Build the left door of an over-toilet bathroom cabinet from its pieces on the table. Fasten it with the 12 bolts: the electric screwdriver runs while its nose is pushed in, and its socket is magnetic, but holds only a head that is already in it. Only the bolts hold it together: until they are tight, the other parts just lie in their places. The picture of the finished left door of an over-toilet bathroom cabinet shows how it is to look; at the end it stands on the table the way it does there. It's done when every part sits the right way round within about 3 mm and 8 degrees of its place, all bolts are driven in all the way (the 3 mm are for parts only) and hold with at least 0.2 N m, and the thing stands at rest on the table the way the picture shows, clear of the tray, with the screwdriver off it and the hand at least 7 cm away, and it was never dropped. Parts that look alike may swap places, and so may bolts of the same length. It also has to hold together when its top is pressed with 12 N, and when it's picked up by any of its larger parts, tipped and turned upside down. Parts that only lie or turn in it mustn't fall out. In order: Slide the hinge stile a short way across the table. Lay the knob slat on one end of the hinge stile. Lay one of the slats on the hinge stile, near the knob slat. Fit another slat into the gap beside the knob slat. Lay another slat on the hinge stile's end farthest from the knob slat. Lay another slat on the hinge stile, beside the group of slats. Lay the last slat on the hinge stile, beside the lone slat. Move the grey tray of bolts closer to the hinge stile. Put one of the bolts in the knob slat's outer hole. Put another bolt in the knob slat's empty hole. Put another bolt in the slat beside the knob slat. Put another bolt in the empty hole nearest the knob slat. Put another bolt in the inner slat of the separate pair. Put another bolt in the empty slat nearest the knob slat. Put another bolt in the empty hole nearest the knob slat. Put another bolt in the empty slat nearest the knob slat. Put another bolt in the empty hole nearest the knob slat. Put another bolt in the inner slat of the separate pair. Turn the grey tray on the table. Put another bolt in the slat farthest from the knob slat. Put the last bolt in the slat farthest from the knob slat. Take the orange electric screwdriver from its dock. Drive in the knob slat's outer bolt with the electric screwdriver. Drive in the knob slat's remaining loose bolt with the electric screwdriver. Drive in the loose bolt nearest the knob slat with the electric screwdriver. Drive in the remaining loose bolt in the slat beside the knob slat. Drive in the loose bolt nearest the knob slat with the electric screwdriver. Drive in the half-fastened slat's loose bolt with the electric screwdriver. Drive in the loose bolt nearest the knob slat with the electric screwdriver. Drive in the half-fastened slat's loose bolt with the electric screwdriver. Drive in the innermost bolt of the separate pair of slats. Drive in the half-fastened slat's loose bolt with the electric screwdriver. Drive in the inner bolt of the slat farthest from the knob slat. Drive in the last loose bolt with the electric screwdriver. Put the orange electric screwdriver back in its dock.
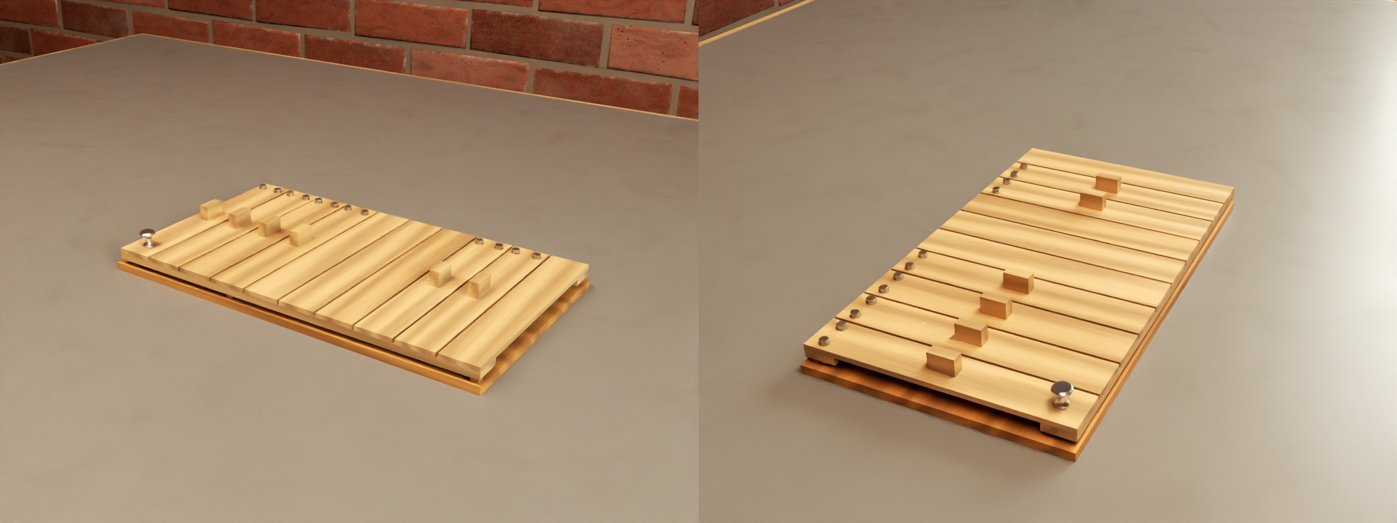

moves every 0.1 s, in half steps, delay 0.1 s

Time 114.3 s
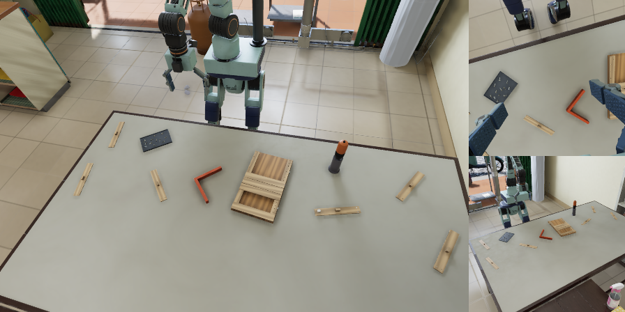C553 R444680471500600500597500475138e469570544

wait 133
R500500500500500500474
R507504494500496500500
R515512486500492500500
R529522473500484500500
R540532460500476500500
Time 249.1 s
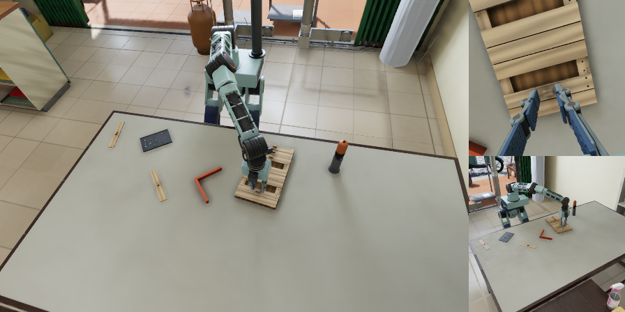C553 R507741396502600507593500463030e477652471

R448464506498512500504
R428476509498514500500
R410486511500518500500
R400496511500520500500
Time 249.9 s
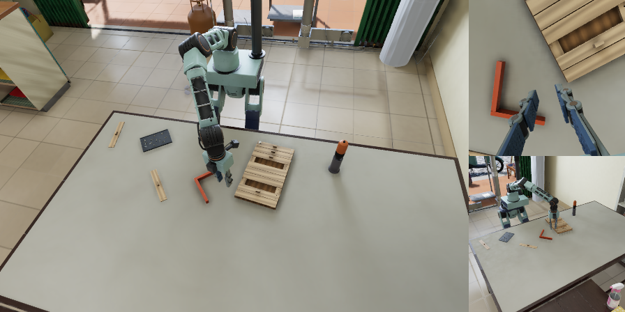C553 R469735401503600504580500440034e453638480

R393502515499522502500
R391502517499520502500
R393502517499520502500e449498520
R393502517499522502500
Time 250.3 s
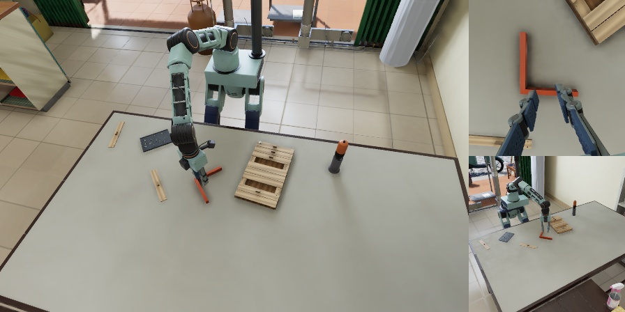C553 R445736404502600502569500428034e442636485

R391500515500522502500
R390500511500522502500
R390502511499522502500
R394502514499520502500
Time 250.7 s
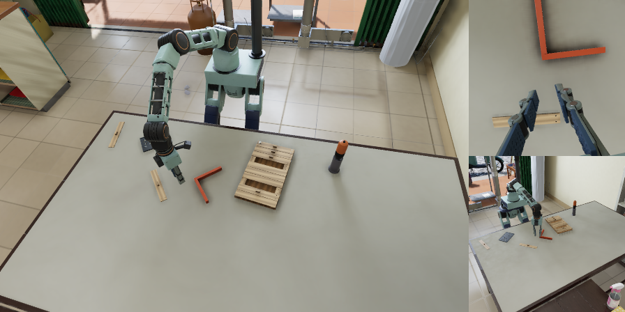C553 R421736407501600501556500417034e433638488

R406504512499518502500
R416512511499518502500
R434518509499514502500
R454518505499510502500
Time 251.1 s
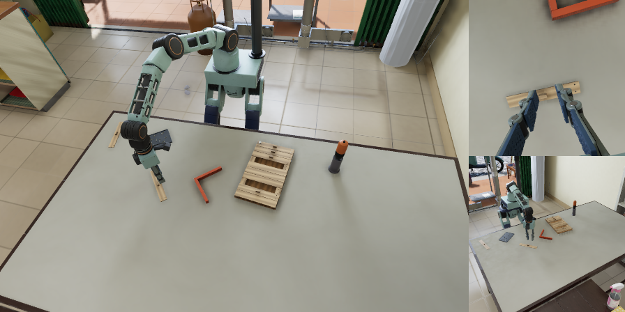C553 R403738409501600500544500410034e427643489

R474518502
R490514500
R496510499500500500500
hold
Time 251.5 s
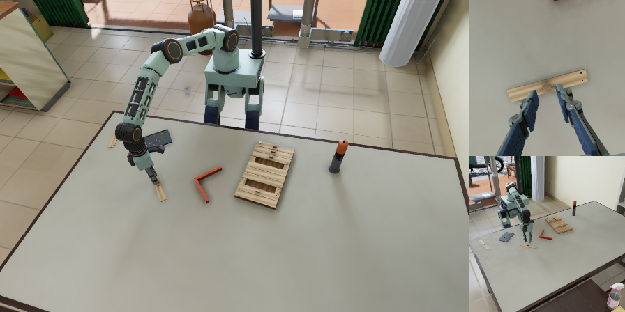C553 R399741409500600500543500410034e426646489

hold
hold
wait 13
R500506500
R500516502
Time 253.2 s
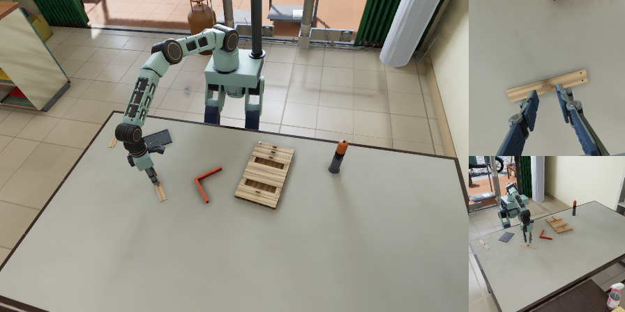C553 R399742409500600500543500410034e426647489

R499526502e492516500
R498532500500498500500
R498532500
R500526500
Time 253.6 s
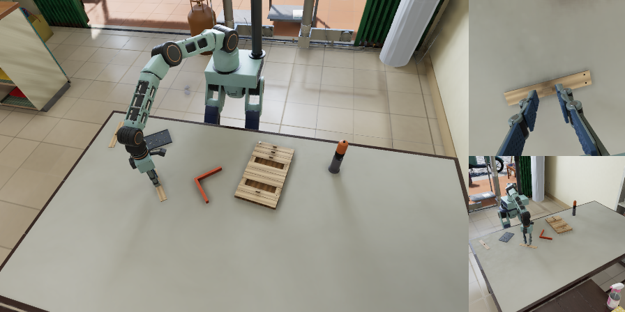C553 R399747410501600500543500410034e425650489

R500518500
R500512500
hold
hold
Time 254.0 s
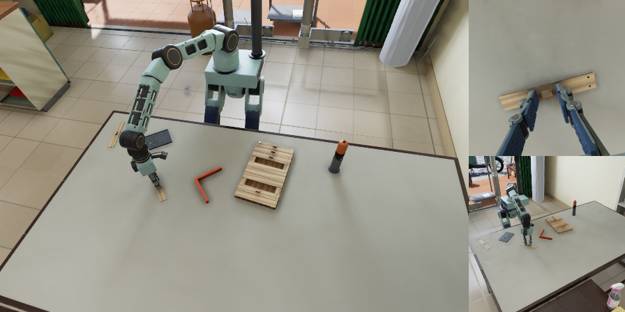C553 R399751410500600500543500410034e425652488

R498498500500500500476
hold
R500500500
hold
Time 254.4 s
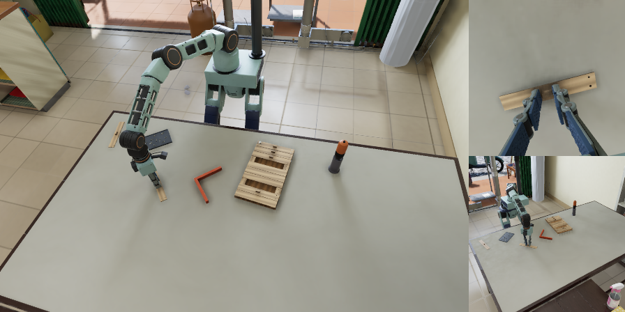C553 R399751410500600500543500410018e425652488

hold
hold
hold
R500502500500500500504
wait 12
R500500500
R500496500
R500488500
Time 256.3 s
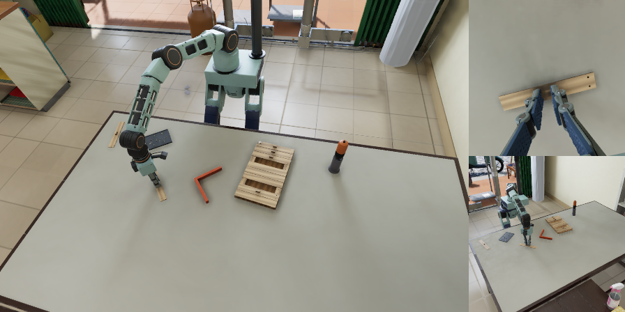C553 R399751410500600500543500410017e425652488

R501474498
R502464500
R509456502500498500500
R517454504500496500500
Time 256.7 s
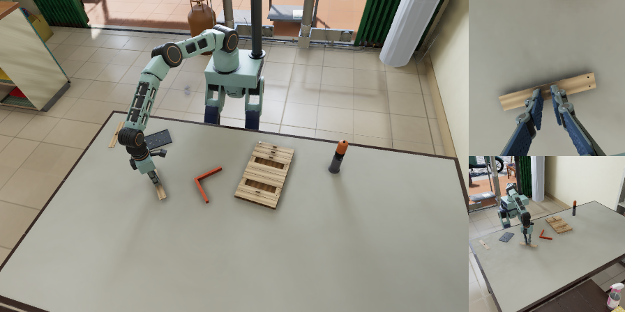C553 R399745410500600500544500410017e426647489

R538460505502494500500
R557468505502490500500
R576482511500486500500
R594494517500484500500e520446516
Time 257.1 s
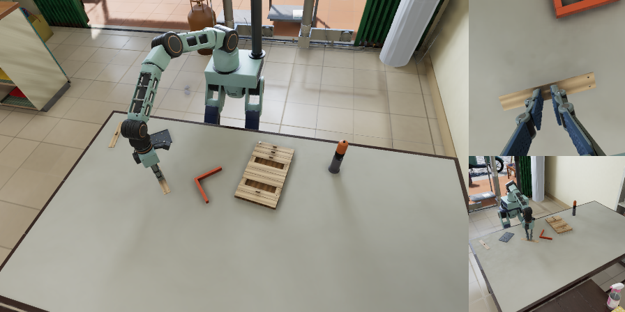C553 R409737411500600500549500413017e430636492

R605500519500482500500
R607498518502482500500
R609498518501482498500
R609500520501482498500
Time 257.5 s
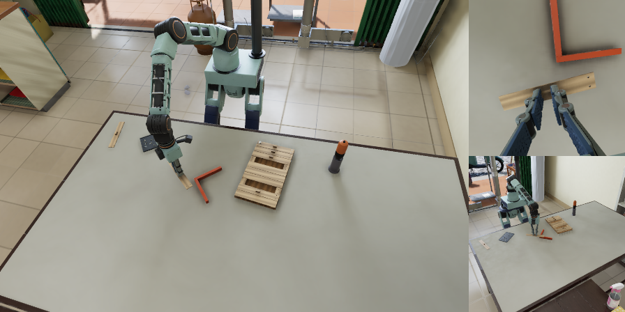C553 R429737415499600500559500419017e435628493

R606502523502482500500e531474503
R610500522500480500500
R609498518500480498500
R611498517501482498500
